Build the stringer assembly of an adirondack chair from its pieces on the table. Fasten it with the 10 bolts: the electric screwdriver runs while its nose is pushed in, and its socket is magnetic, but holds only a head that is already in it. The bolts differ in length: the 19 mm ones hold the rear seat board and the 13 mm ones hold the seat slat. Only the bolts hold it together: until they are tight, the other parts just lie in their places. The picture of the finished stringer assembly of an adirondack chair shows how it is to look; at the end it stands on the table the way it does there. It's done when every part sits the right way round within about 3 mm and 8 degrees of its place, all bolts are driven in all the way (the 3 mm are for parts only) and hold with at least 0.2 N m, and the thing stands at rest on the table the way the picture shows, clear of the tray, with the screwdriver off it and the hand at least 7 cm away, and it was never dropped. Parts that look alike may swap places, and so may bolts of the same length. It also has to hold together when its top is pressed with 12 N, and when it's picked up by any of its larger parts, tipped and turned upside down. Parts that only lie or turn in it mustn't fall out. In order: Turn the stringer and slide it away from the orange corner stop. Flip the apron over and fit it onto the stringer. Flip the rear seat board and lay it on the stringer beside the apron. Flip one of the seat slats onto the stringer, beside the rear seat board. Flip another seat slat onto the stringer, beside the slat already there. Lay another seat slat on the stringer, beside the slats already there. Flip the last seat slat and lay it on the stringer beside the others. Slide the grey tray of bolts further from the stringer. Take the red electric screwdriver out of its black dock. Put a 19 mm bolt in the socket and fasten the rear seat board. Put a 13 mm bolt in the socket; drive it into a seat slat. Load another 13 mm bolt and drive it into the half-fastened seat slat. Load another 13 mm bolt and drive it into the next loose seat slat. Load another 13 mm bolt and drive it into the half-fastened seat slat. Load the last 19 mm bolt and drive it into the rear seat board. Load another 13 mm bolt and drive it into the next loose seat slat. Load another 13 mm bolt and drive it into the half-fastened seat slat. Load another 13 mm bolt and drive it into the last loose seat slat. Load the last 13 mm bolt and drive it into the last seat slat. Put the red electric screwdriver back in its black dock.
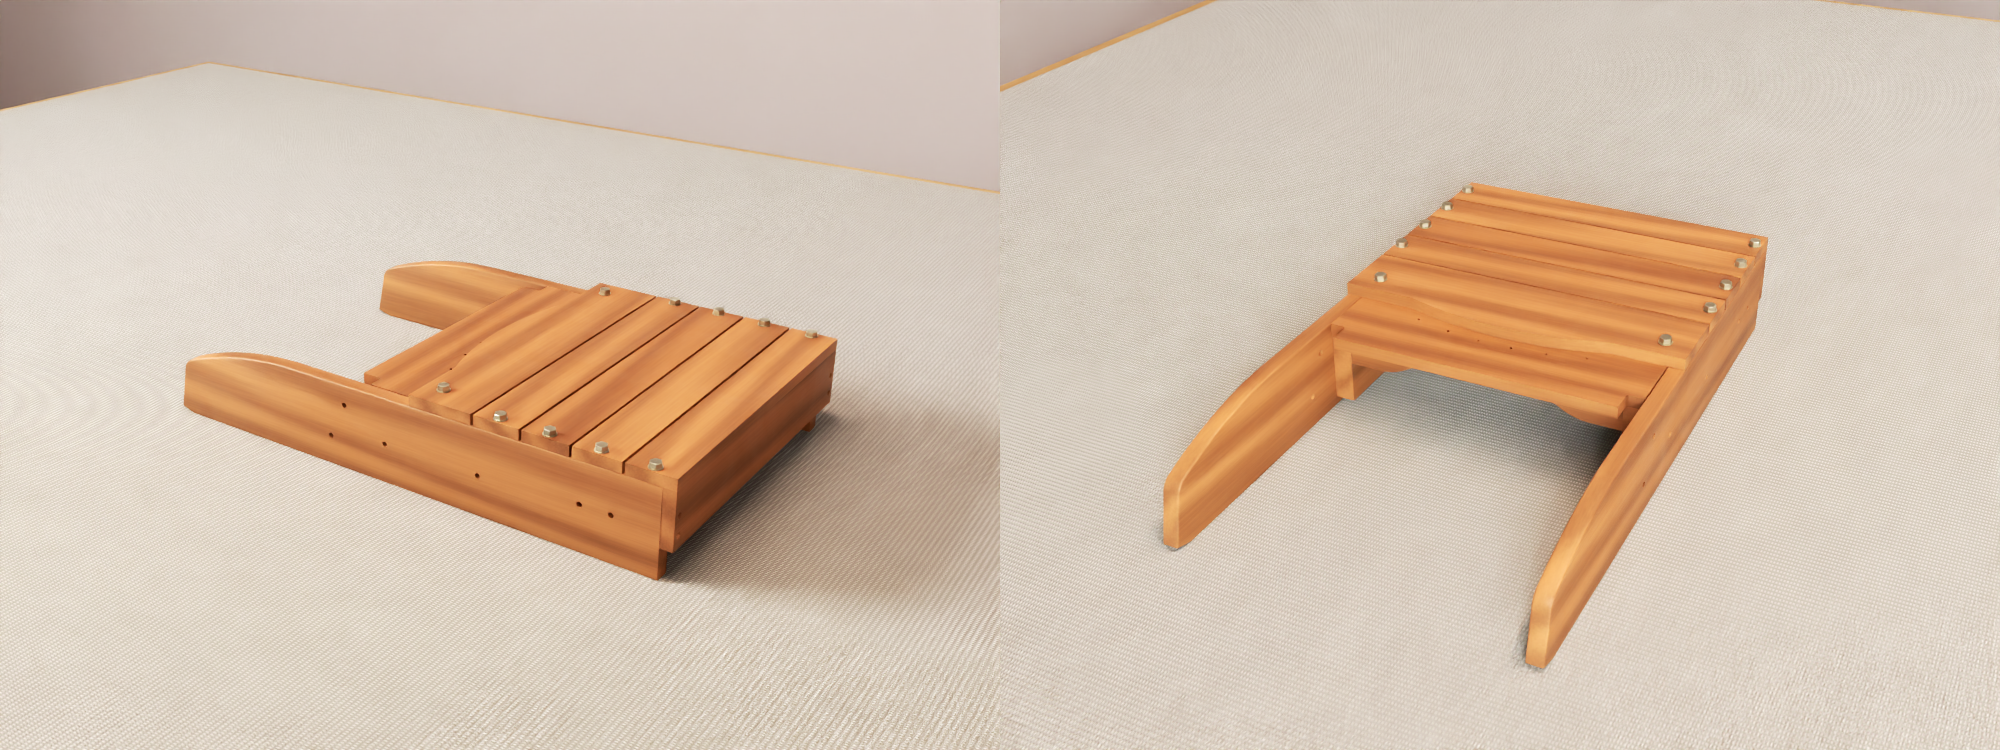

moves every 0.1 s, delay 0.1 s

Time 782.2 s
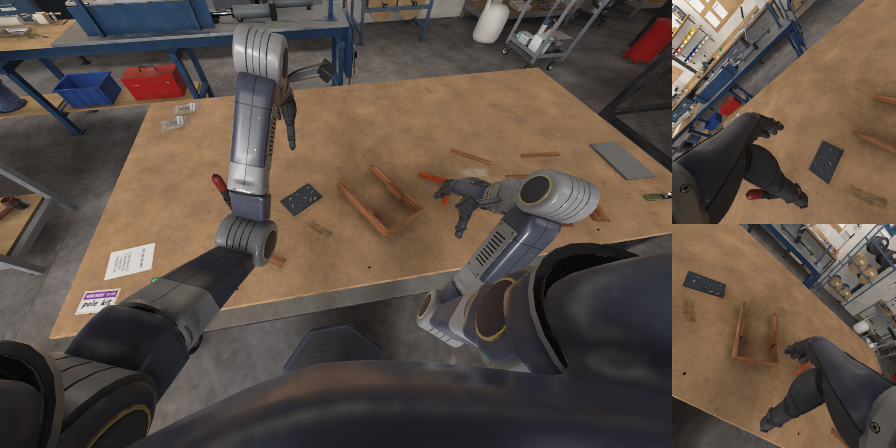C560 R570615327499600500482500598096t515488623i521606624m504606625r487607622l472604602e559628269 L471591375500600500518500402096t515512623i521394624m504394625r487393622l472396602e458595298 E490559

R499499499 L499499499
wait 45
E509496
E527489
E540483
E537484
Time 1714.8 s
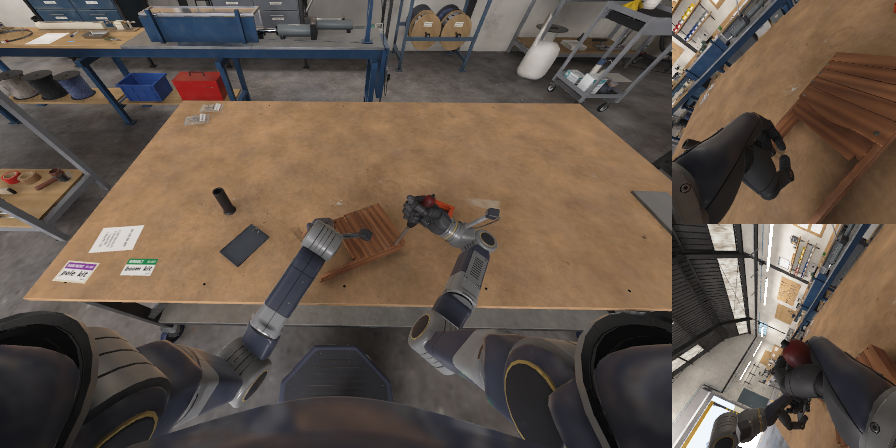C555 R545616343408467478477500597000t535565602i520539567m505537567r491533563l478531560e553630266 L490653337501600500511500401001t517465606i519441608m507456574r490460566l478460560e453633251 E500555

R502499500499500502500 L453501511500501501500
R500497499 L454501510500501500500
R497492498501500498500 L454502510500501500500
R492486496503500495500 L453501510501501500500
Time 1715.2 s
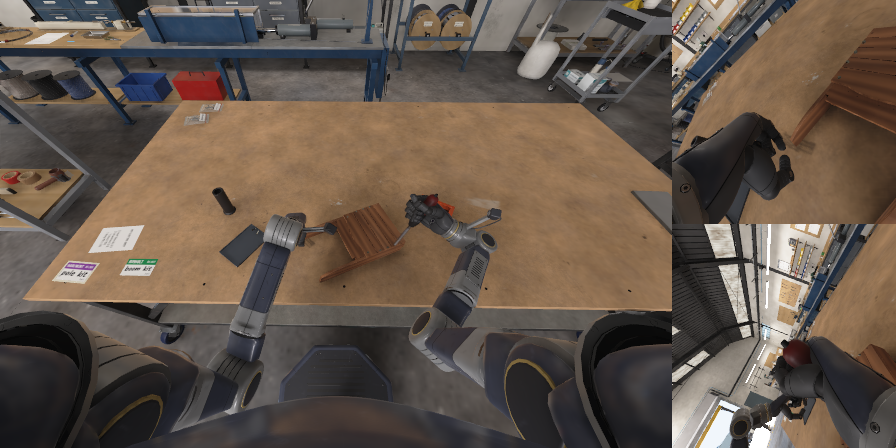C555 R547615344409463479477501597000t535565602i520539567m505537567r491533563l478531560e553629267 L470653342500600499510499400001t517465606i519441608m507456574r490460566l478460560e450633247 E500555

R485484492504500491500i501507490 L453501510501501500500
R480483490506500487500l500509489 L454501510500502500500
R477483489507500485500 L454501510
R476483489507500484500 L453501510500501500500
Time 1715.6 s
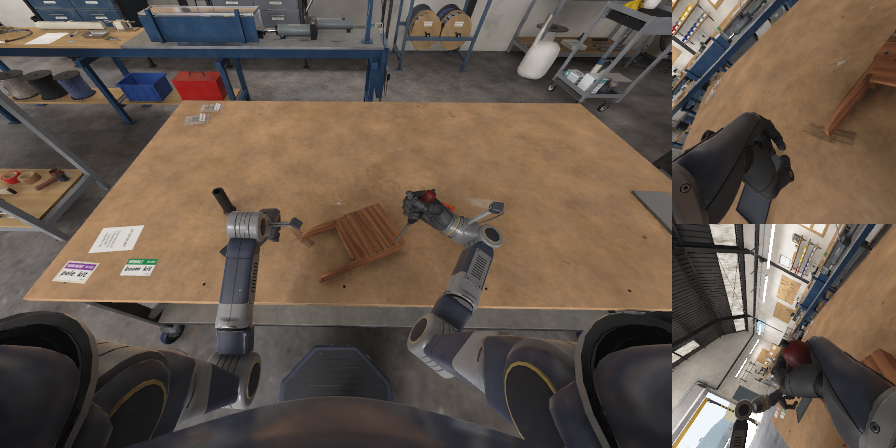C555 R541610341406476477477498597000t535565602i520539567m505537567r491533563l478531560e552630263 L449654347500600499507499400001t517465606i519441608m507456574r490460566l478460560e450633249 E500555

R481486491506500487500 L454501511
R486490493504500491500 L454501511501501500500
R493494496502500495500 L454501510501502500500
R497497498 L454500510
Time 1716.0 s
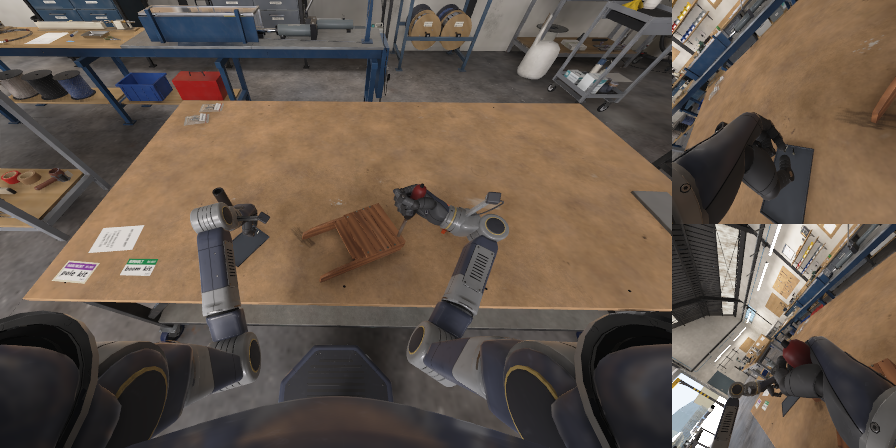C555 R533605337403496476476494597000t535565602i520539567m505537567r491533563l478531560e551631260 L429655352501600499506499400001t517465606i519441608m507456574r490460566l478460560e449632256 E500555

L454500510500501501500
L454501510500501501500
L457501509
L461500508501501500500
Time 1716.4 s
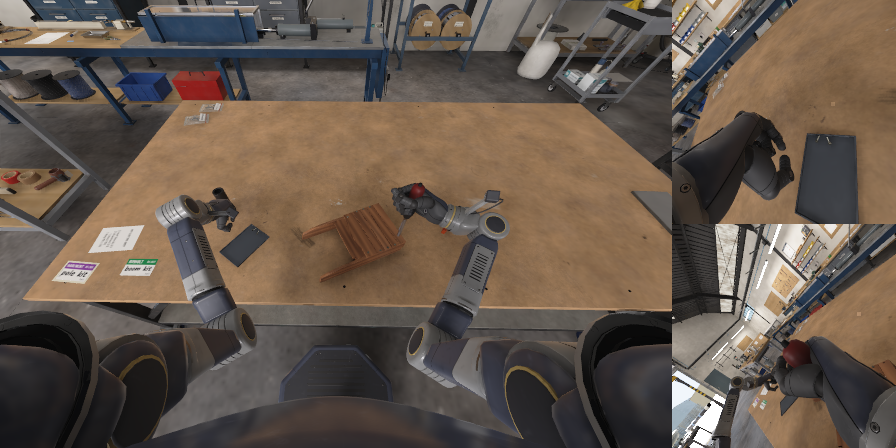C555 R532604337403498476476494597000t535565602i520539567m505537567r491533563l478531560e551631260 L409655356500600499503499400001t517465606i519441608m507456574r490460566l478460560e444629267 E500555

Rr499509491l499508488 L470500506
L480500504
Ri502507489 L490499502500500501500
hold
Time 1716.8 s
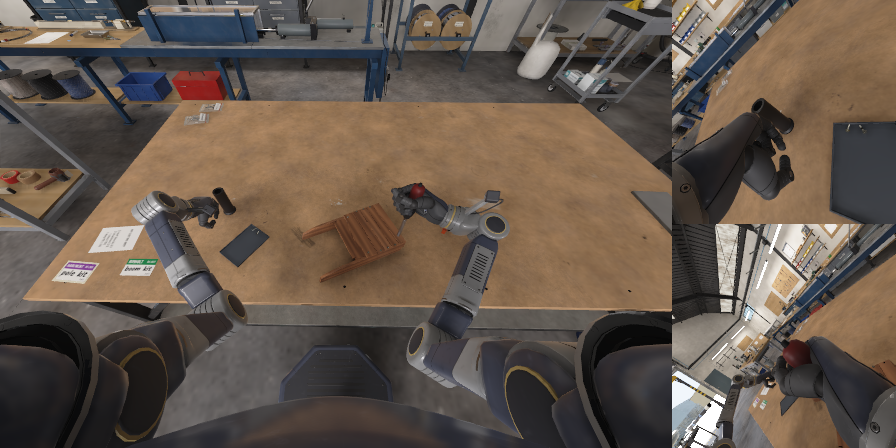C555 R532604337403498476476494597000t535565602i520539567m505537567r491533563l478531560e551631260 L395656359501600500502500400001t517465606i519441608m507456574r490460566l478460560e438625274 E500555

hold
hold
Rl500509488e506501498 Le496500498
Rr499509492
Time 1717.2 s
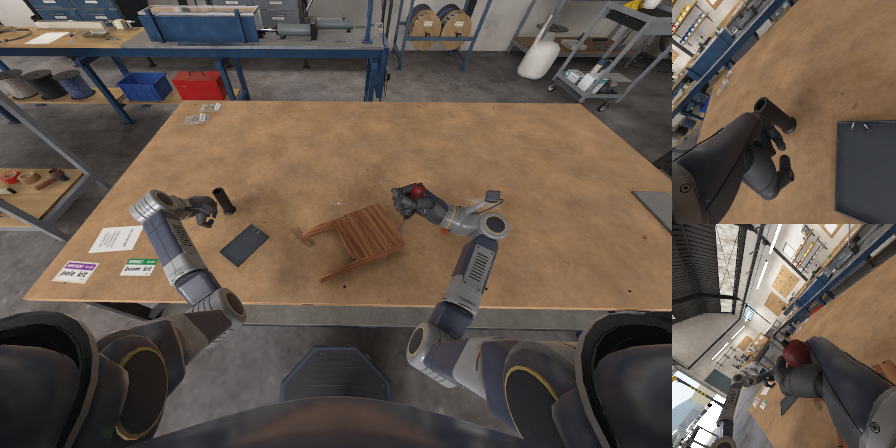C555 R532604337403498476476494597000t535565602i521539567m505537567r491533563l478531560e551631260 L394656359500600499502499400001t517465606i519441608m507456574r490460566l478460560e438625274 E500555

Ri501507490
Rl500509488
hold
Ri500508490
hold
Rl501509488
hold
hold
Rt499503498
Rl500509488
hold
hold
hold
Ri501507489
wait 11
Ri502507489l499509489
hold
hold
hold
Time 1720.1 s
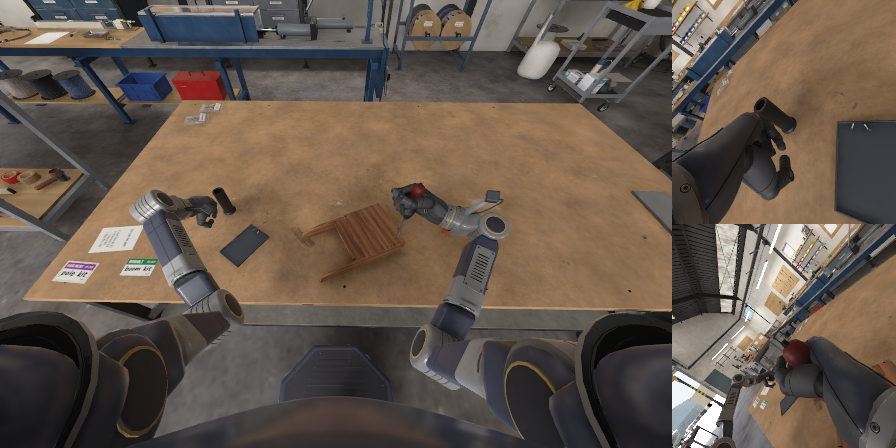C555 R532604337403498476476494597000t535565602i521539567m505537567r491533563l478531560e553632259 L394656359500600499502499400001t517465606i519441608m507456574r490460566l478460560e437625274 E500555

hold
Ri501507490r499509493l500508489
hold
hold
hold
Ri500507489r499509492
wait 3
Rl501508488 L501500498500499500500
L504500498500495500500
L509501497500489500500
L516502495500482500500
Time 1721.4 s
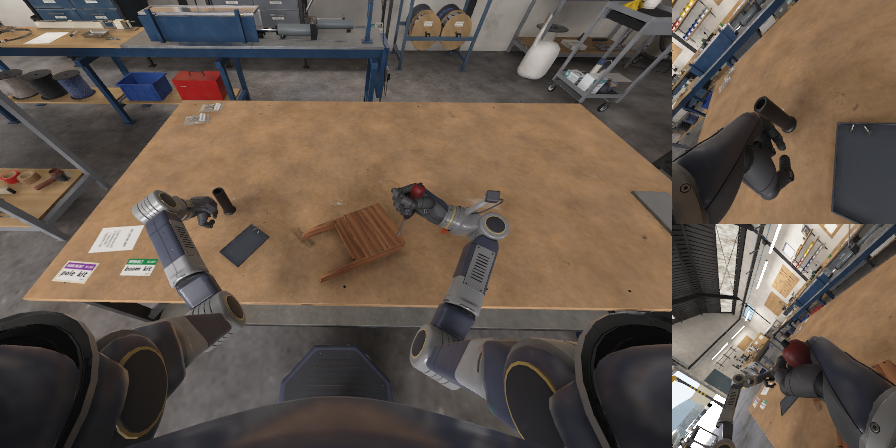C555 R532604337403498476476494597000t534565602i520539567m505537567r491533563l478531560e553632259 L395656359500600499508499400001t517465606i519441608m507456574r490460566l478460560e438625273 E500555

Rt499502499 L521502494500475500500
L524503493500470500500
Rm501506491 L526503493500467500500
L526503493501466500500
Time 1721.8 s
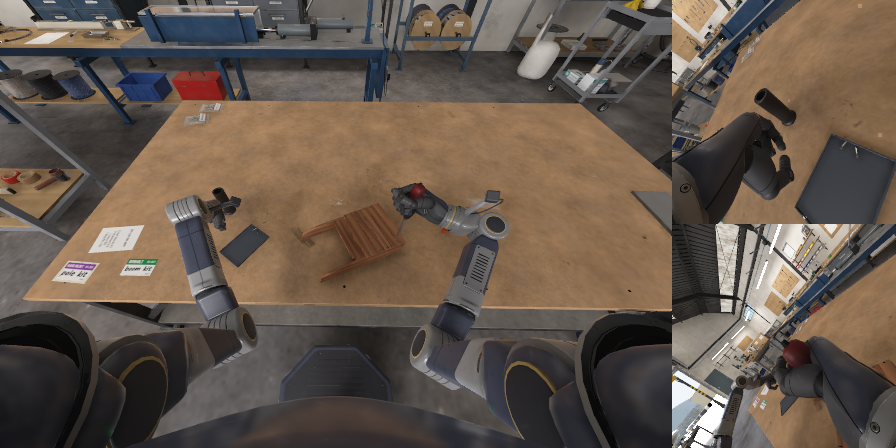C555 R532604337403498476476494597000t534565602i520539567m505537567r491533563l478531560e553632259 L404658356500600499546499411001t517465606i519441608m507456574r490460566l478460560e445629266 E500555

Ri501507490 L526503493500466500500
Rm500506491 L527504493500466500500
L527504494500467500500
L525506493500468500500
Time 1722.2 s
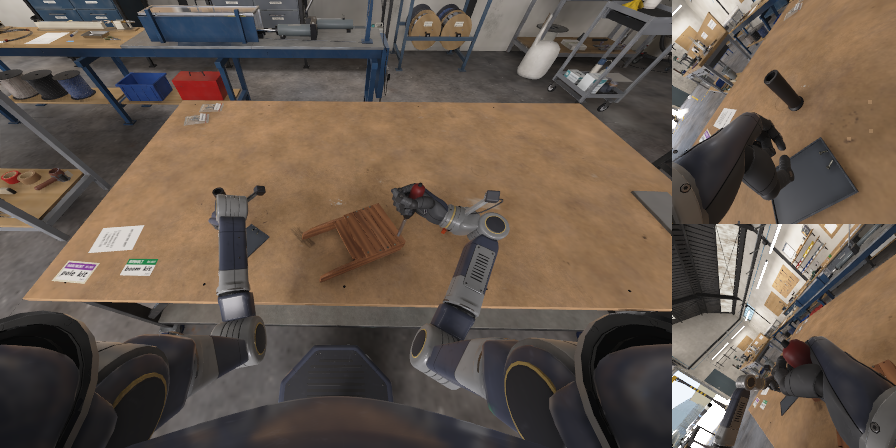C555 R532604337403498476476494597000t534565602i520539567m506537567r491533563l478531560e553631259 L416659354500600501583500445001t517465606i519441608m507456574r490460566l478460560e451630263 E500555

L522509493499471500500
L517513495499477500500
L512516497500484499500
L506515498500492499500
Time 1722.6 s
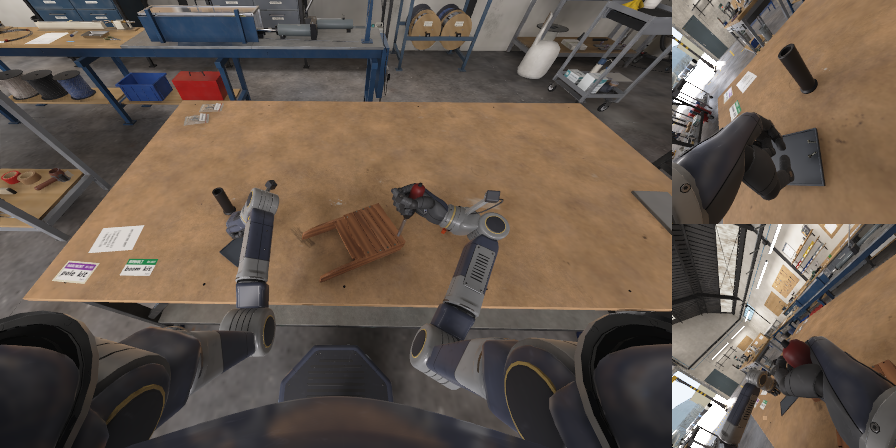C555 R532604337403498476476494597000t534565602i520539567m506537567r491533563l478531560e552631259 L425664352499600500598501481001t517465606i519441608m507456574r490460566l478460560e455628268 E500555

Rm499506491l500508489 L502511499
L500505499
L500501499500500500500
Rr499508491
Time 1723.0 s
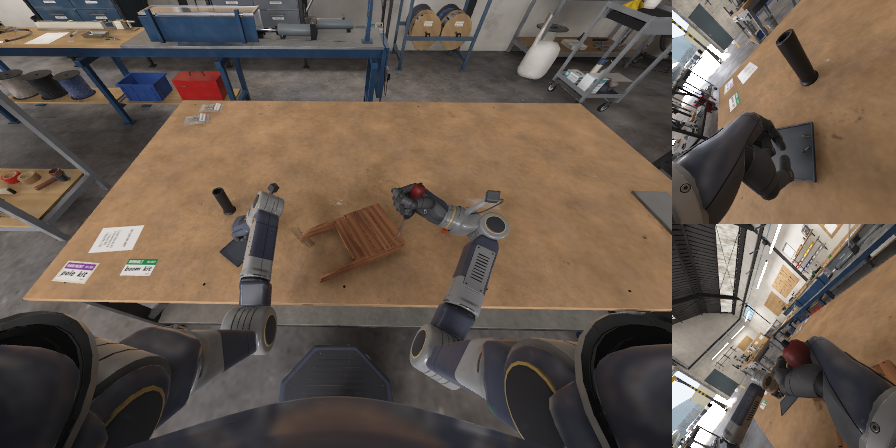C555 R532604337403498476476494597000t534565602i520539567m505537567r491533563l478531560e553632259 L426668351500600500599500485001t517465606i519441608m507456574r490460566l478460560e456628269 E500555

Rt500503498
hold
hold
Rr499509492
Rt499503498
Rm500506491
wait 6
Rl501509489
hold
hold
hold
hold
Rl500508489
hold
hold
hold
Rm501506491 L500501501
L500503505
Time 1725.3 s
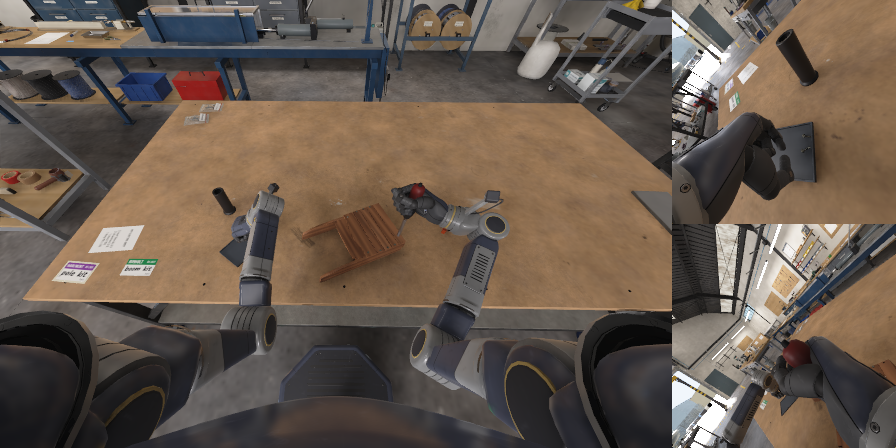C555 R532604337403498476476494597000t535565602i520539567m505537567r491533563l478531560e553632259 L426668351500600500599500485001t517465606i519441608m507456574r490460566l478460560e456628269 E500555

Rr499509493 L501505509
L502508514
Rm500506491 L503510514t500496501i500505500
Ri502507489 L502510509
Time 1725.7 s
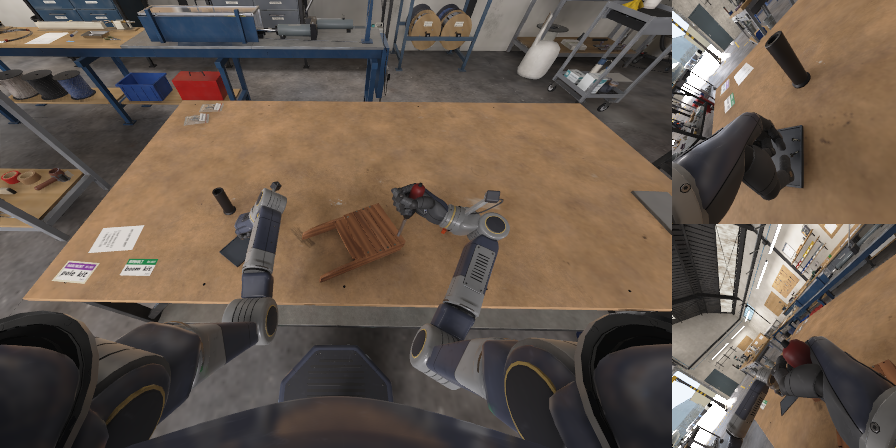C555 R532604337403498476476494597000t535565602i520539567m506538567r491533563l478531560e553632259 L426671357500600500599500485001t517465606i519441608m507456574r490460566l478460560e456626273 E500555

L500508504t500496500i500505500
L500505501t500496500i501505500
Rm499506491 L500503499
Ri501507490r499509492 Lt500497500i500503499
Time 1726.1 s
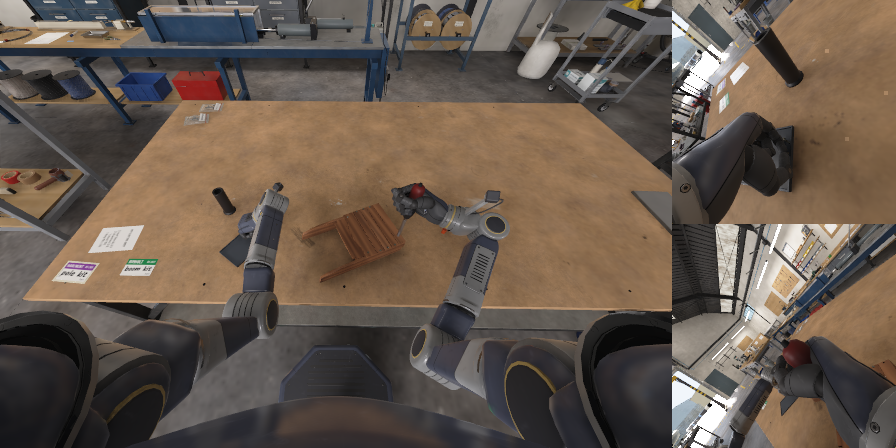C555 R532604337403498476476494597000t535565602i521539567m506537567r491533563l478531560e553632259 L427675359500600500599500485000t517460607i519447609m507456574r490460566l478460560e456624275 E500555

R500499499 Lt501498497i501504497m500500499l500500499
L499501497m500500498r500500499
Rt498502499i500507490 L499501494t501496497i501506497r500499498l501500498
L498500492t501495498m500500498l501500498
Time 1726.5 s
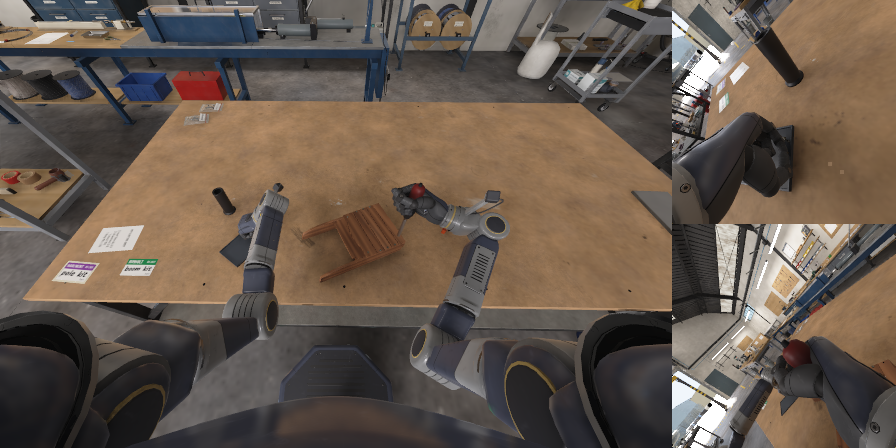C555 R532605337403498476476494597000t535565602i521539567m505537567r491533563l478531560e552632259 L427675358500600500599500485000t518460605i520449607m507456573r490460565l478460559e456625275 E500555

L498500490t501494498i501506497m500500498r500499498
L498500490t501493497r500500498l500500498
L498500490t501492496i501506496m500500498
L498500490i501507496
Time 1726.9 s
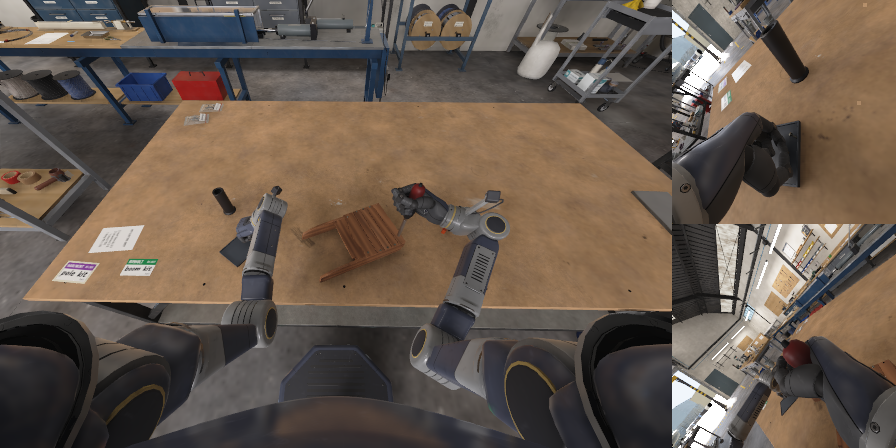C555 R532604337403498476476494597000t534565602i520539567m505537567r491533563l478531560e553631259 L426675355500600500599500485000t518460606i520450607m507456570r491459563l479460557e456626272 E500555

Rm500506491 L499500491i501506496
L499500492t501496498i501502498m500500502r499500501l500500501
Rt500503498 L498500494t500502500i499495500r499500502l500500502
L499500496t500504501i498493501m499500505r500501503l500501503
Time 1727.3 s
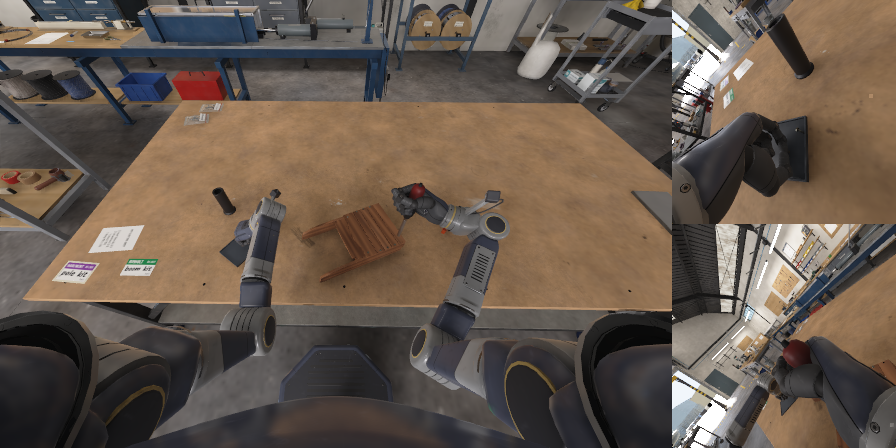C555 R532604337403498476476494597000t534565602i520539567m505537567r491533563l478531560e553631259 L426675351500600500599500485000t518459606i521449607m507457570r490459563l479460556e455628268 E500555

Lr500500502
Li499496501m500500502r500500502
Lt500502500i499496501l500500501
hold
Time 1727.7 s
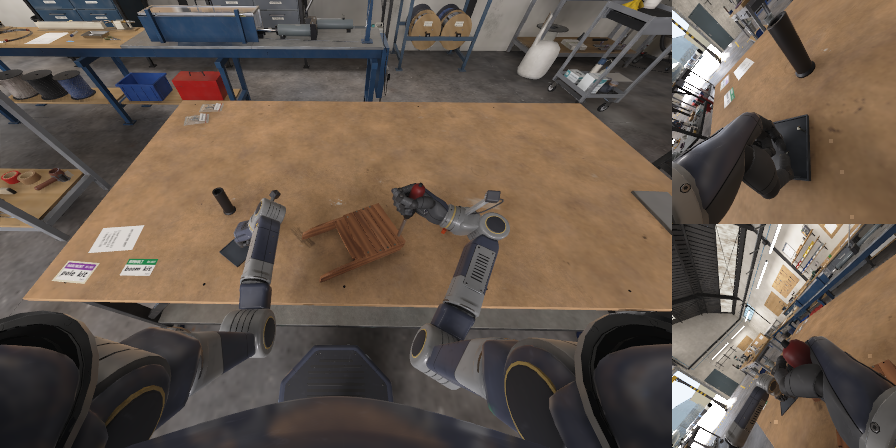C555 R532604337403498476476494597000t535565602i520539567m505537567r491533563l478531560e553631259 L426675351500600500599500485000t517463607i519443608m506457574r490460565l479461559e455628268 E500555

Ri501507489r498508491 L499497499i500499500
L499492499t500501500
L500490499
L500491500
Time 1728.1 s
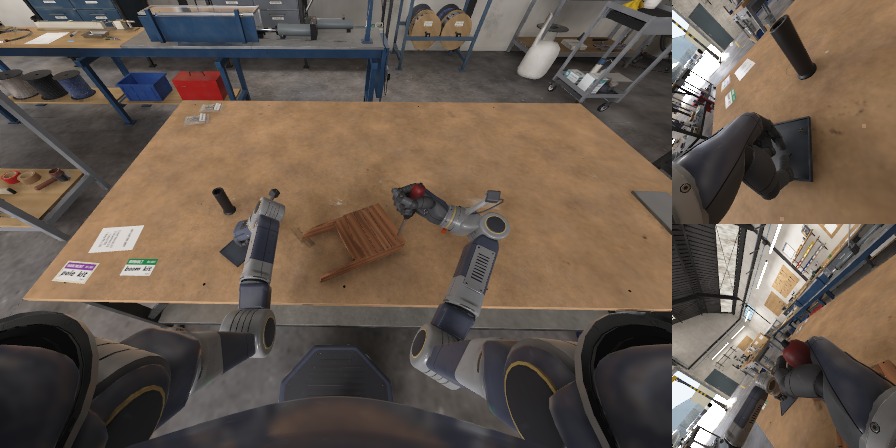C555 R532604337403498476476494597000t535565602i520539567m505537567r490533563l478531560e553631259 L425673351500600500599500485001t517464606i519441608m506457574r490460566l478461560e455628268 E500555

Rr499509492 L500493499
hold
L500499499
Rt499503498m501506491
Rr499509492
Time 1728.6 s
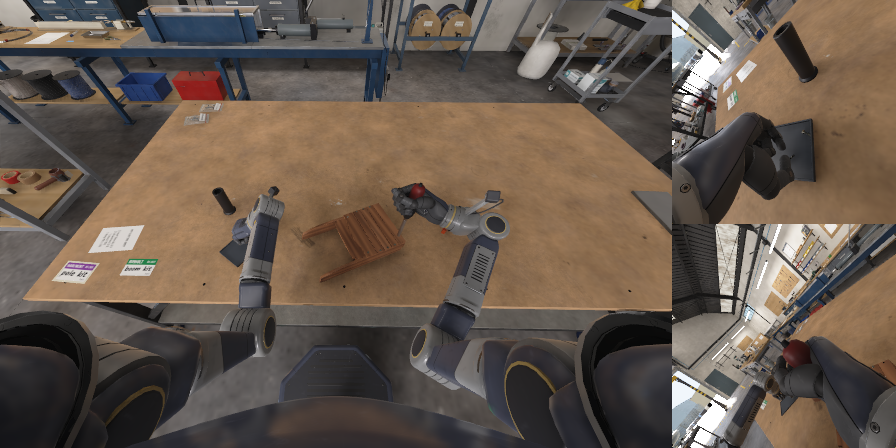C555 R532604337403498476476494597000t535565602i520539567m505537567r490533563l478531560e553631259 L425671351500600500599500485001t517465606i519441608m506457574r490460566l478461560e455628268 E500555

Le495500502
hold
Rm500506491 L499500499500503500500
L500500500500508500500
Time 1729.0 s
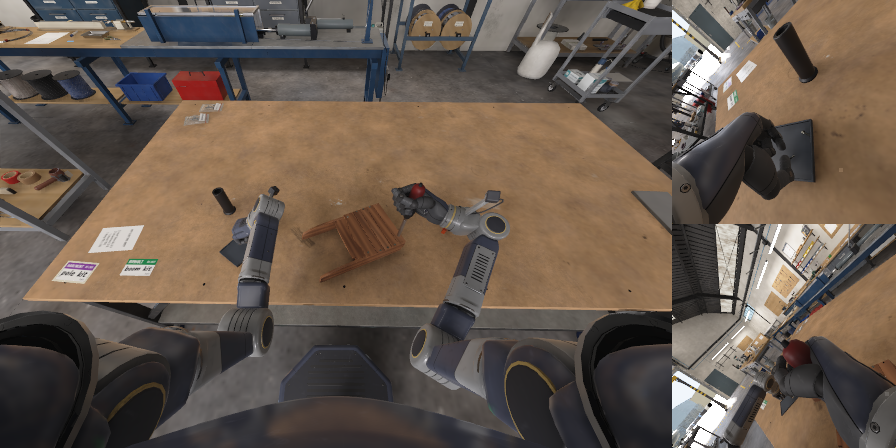C555 R532604337403498476476494597000t535565602i520539567m506537567r491533563l478531560e553631259 L425671351500600500599500484001t517465606i519441608m506457574r490460566l478461560e454628268 E500555

L499499501501515499500
L499498502501523499500
L499499502501529499500
Rm499506491 L499499503502533499500
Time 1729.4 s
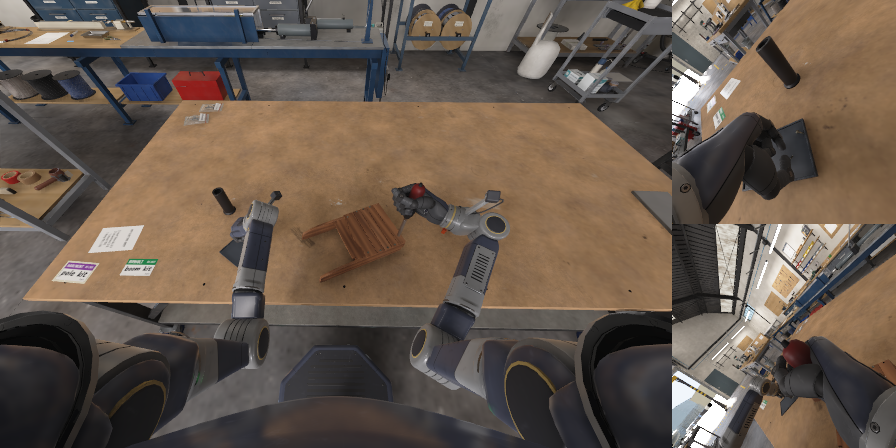C555 R532604337403498476476494597000t535565602i520539567m506537567r491533563l478531560e553631259 L425671352501600500591500458001t517465606i519441608m506457574r490460566l478461560e452630263 E500555

L499499503502535499500
Rr500509492 L498499503502535499500
L498499503501535499500
L498499503501535499500
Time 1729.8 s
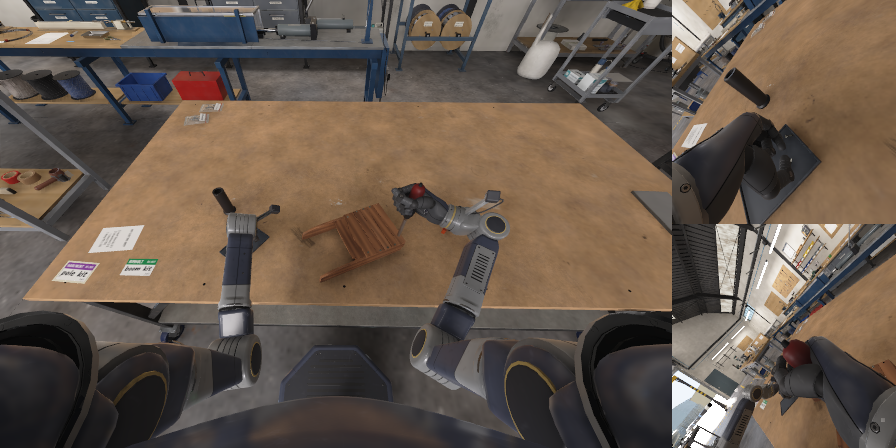C555 R532604337403498476476494597000t535565602i520539567m505537567r491533563l478531560e553632259 L425671354503600501558499418001t517465606i519441608m506457574r490460566l478461560e449632255 E500555

Rr499509492 L499499503501535499500
L499499503501535499500
L499498504501535498500
L498498504500535498500
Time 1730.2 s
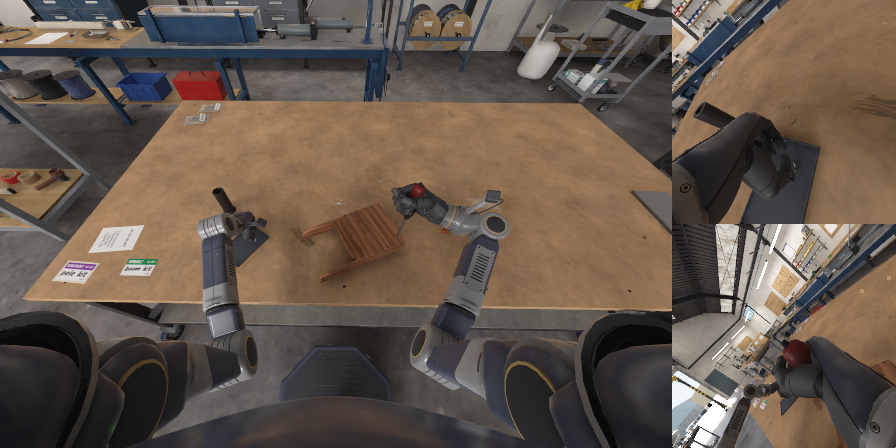C555 R532604337403498476476494597000t535565602i520539567m505537567r491533563l478531560e553631259 L425671356505600500508499400001t517465606i519441608m506457574r490460566l478461560e447632256 E500555

L499499504500536499500
Rm500506491 L499499504500536499500
L499499504500535498500
L499499503499535498500
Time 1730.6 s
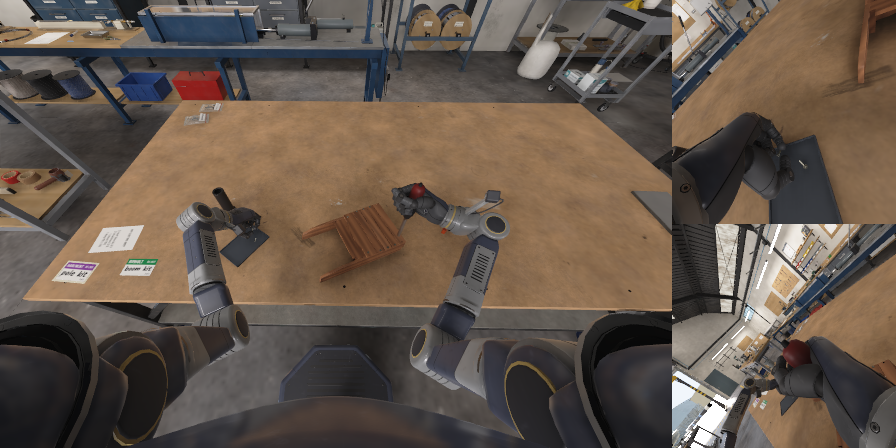C555 R532604337403498476476494597000t535565602i520539567m505537567r491533563l478531560e553632259 L425671358506600496456499410001t517465606i519441608m506457574r490460566l478461560e441628267 E500555

L499499503499536499500
L499498504500535499500
L500498504500532499500
Rr498509492 L500499503499529500500
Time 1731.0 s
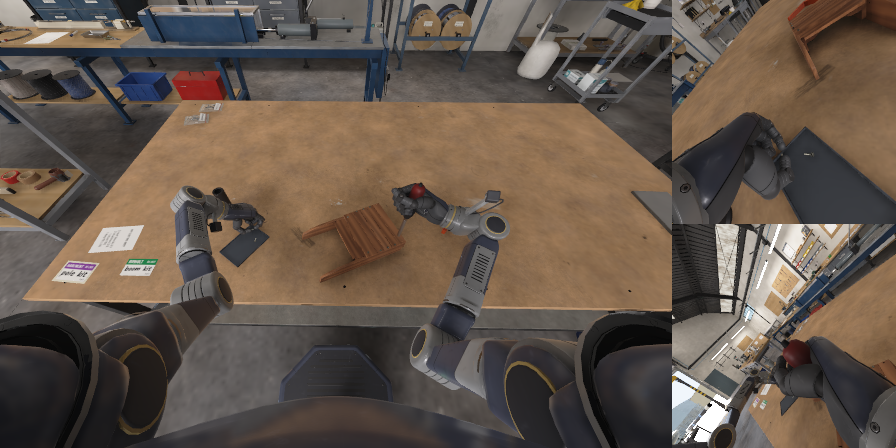C555 R532604337403498476476494597000t535565602i520539567m505537567r491533563l478531560e553631259 L425670360505600492417500445001t517465606i519441608m506457574r490460566l478461560e431619282 E500555

L500499501499521500500
Ri502507490 L500499500500513500500
L500499499500507500500
hold
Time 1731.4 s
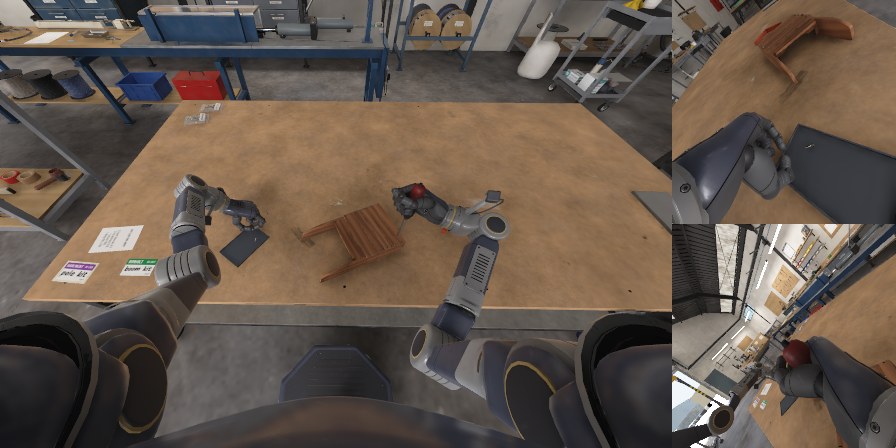C555 R532604337403498476476494597000t535565602i521539567m505537567r490533563l478531560e553632259 L424670361503599490404499470001t517465606i519441608m506457574r490460566l478461560e426608292 E500555

hold
Ri501507490
Rr499509492
hold
hold
Ri500507490m501506491
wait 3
Rm500506491
hold
Rr500509492
hold
hold
Rm499506491
hold
hold
Ri501507490r499509492
hold
hold
L501500497500502500500
Rr498509492 L502500494500504500500
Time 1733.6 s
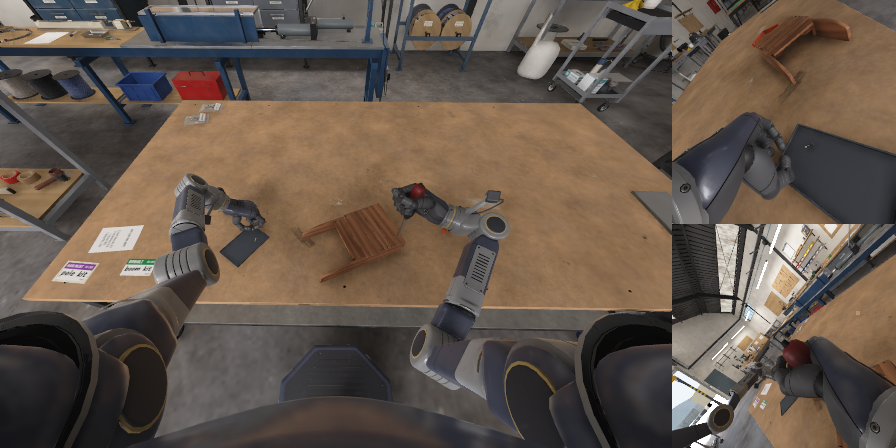C555 R532604337403498476476494597000t535565602i520539567m505537567r491533563l478531560e553631259 L424670361502599489404499471001t517465606i519441608m506457574r490460566l478461560e425607293 E500555

L504501490500507500500
L506503486500511500500
Rl500508489 L506505485500512500500
Rm500506491 L505506487500512500500
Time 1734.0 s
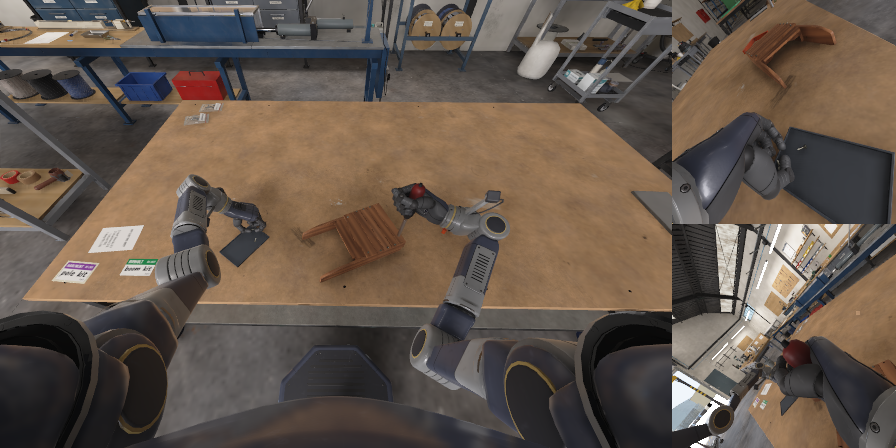C555 R532604337403498476476494597000t535565602i520539567m505537567r490533563l478531560e553631259 L426672357501599489402499482001t517465606i519441608m506457574r490460566l478461560e426608292 E500555

L504507490500509500500
L503507494500504500500
L501506496500502500500
Rt499502499 L500504498
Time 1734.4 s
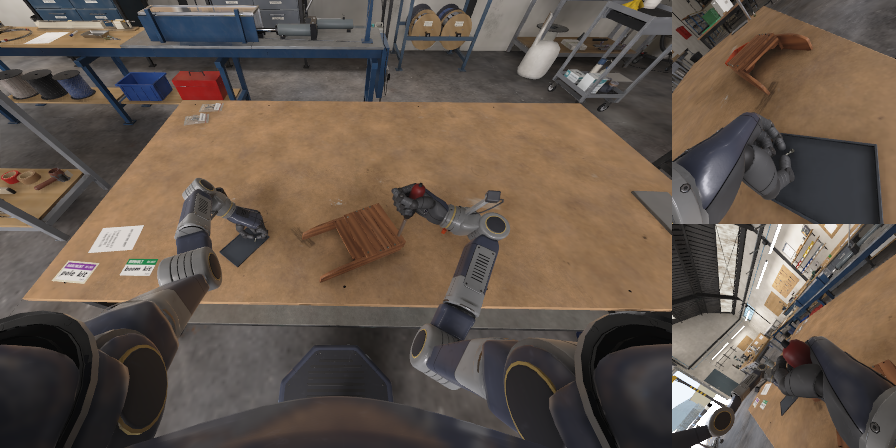C555 R532604337403498476476494597000t535565602i520539567m505537567r490533563l478531560e553631259 L428675353500599489400499494001t517465606i519441608m506457574r490460566l478461560e426609292 E500555

Rr499509493 L500503499
hold
Li499500501
L500503498
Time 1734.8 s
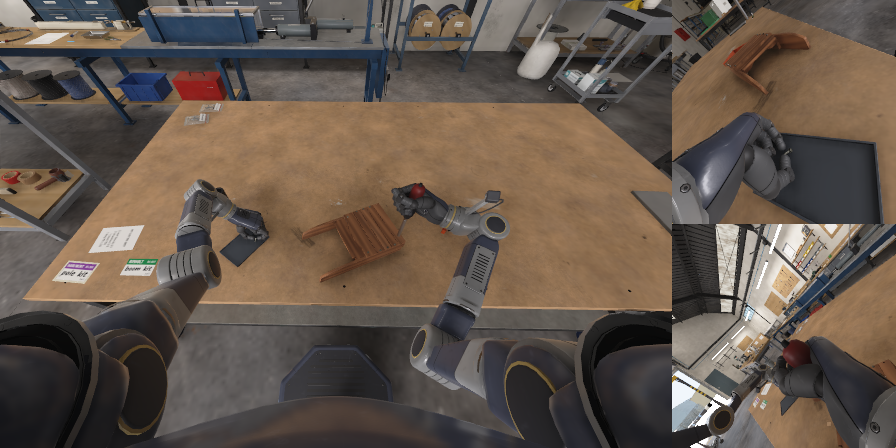C555 R532604337403498476476494597000t535565602i520539567m505537567r490533563l478531560e553632259 L427676353500599489400499496000t518464606i519441607m506457574r490460566l478461560e426608293 E500555

Rr500509492l500508488
Rm501506491
Rt499503498
hold
Rr499509492 Lt500497499i500503499m500500498r500500498l501500498
Lt501495498i501504498m500500497r500500497
Rm500506491 Lm500500497l501499497
Lt500497499i500503499m500500497r500500497
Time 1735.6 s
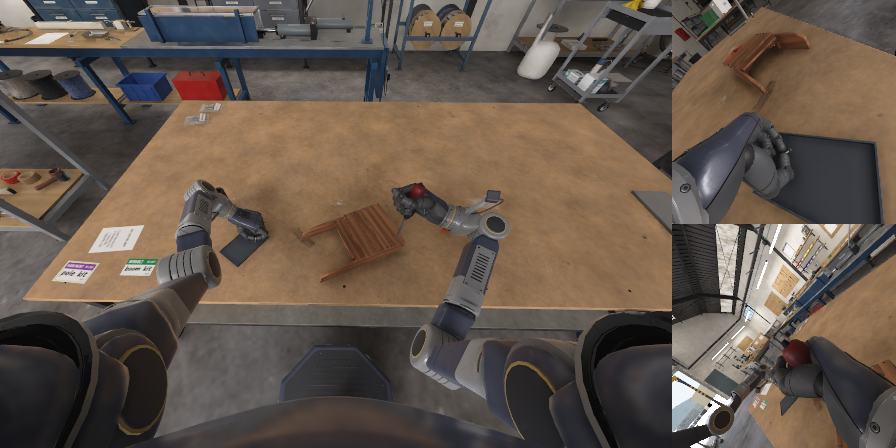C555 R532604337403498476476494597000t535565602i520539567m506537567r491533563l478531560e553632259 L427676353500599489400499496000t518461604i519445605m507457572r490460564l479461558e426608293 E500555

Li500502500m500500497r500500497l501500497
Rm499506491 Lm500500497l500500498
Lt500498500m500500497r500500497l500500498
Ri501507489r498509492 Li500502500m500500497l500500498
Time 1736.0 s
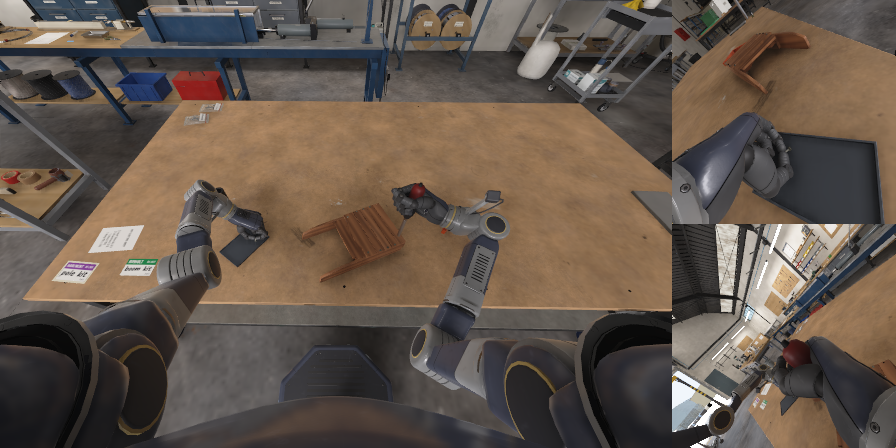C555 R532604337403498476476494597000t535565602i520539567m505537567r491533563l478531560e553632259 L427676353500599489400499496000t518460604i519446605m507457568r490460561l479461555e426608292 E500555

Lm500500497r500499497l500499498
Li500503500m500500497l500499498
Rl501508488 Lt500497499r500499498l500499498
Lm500499498r500499498
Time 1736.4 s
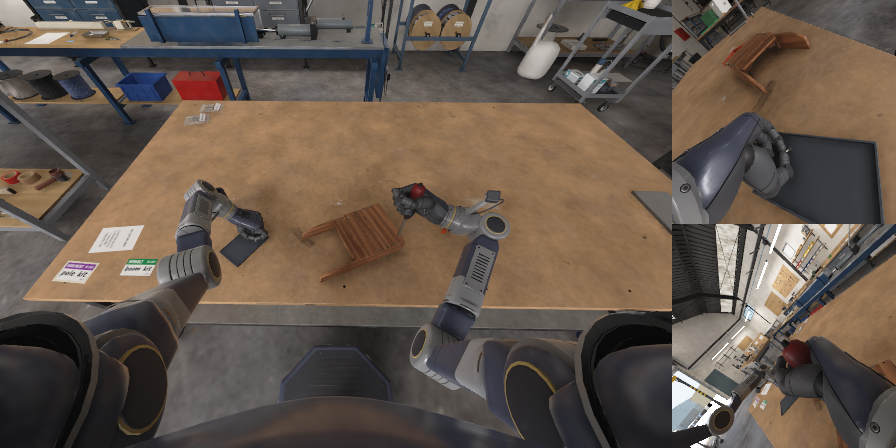C555 R532604337403498476476494597000t535565602i520539567m505537567r490533563l478531560e553632259 L427676353500599489400499496000t518460605i519446606m507456564r490459558l478460552e426608292 E500555

L500501498l500499499
Rl499511488 L500500498m500499499r500499499
Rr499509492 L500497498r499498499
L500493498
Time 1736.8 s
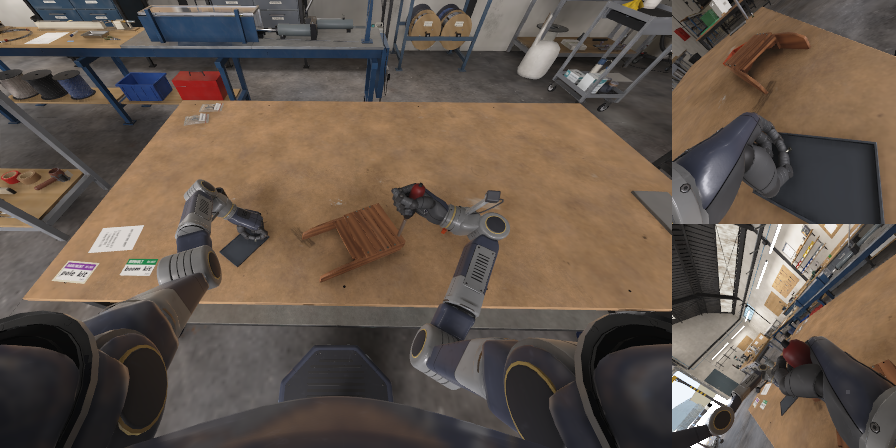C555 R532604337403498476476494597000t535565602i520539567m505537567r490533563l478531560e553631259 L427676353500599489400499496000t518460605i519446606m507455563r490458556l478459551e426608292 E500555

L500491499t500496499i500504499
Rm500506491 L501492499
L501495498i501504498
hold
